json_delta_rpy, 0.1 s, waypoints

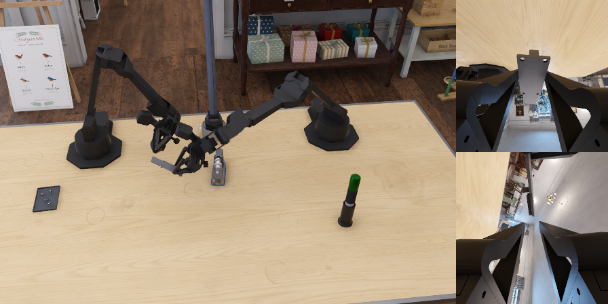R 268 -216 163, 95 -29 9, 6 45 89, 19. L 341 -152 133, -6 -76 -64, 98 -15 9, 33. Camera 1480 -94 1152, -76 8 -64, 10 99 0

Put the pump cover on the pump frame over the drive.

{"right": {"position": {"x": -19.7, "y": -30.8, "z": 19.3}, "rotation": {"roll": 7.4, "pitch": 4.7, "yaw": -11.9}, "grip": 0.30}, "left": {"position": {"x": -7.7, "y": 14.2, "z": -2.4}, "rotation": {"roll": 3.7, "pitch": -4.1, "yaw": -9.0}, "grip": 0.42}}
